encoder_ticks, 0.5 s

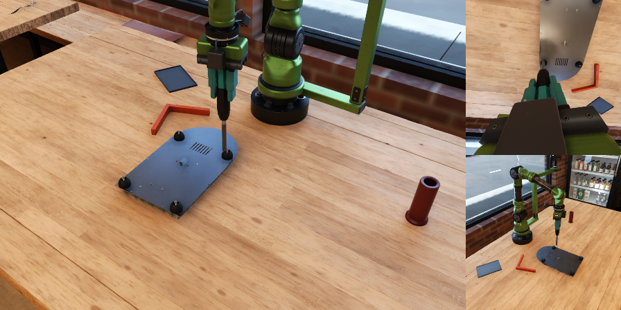R joints -8 -3 -2 114 -23 81 -35, 311 29 223, 0 0 -100, 30 -95 0, 28. Camera 968 527 720, -63 -45 -63, -58 81 0
1962,2016,2024,3345,1783,2972,1650,28

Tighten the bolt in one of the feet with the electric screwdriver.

1964,2008,2023,3359,1785,2966,1650,0
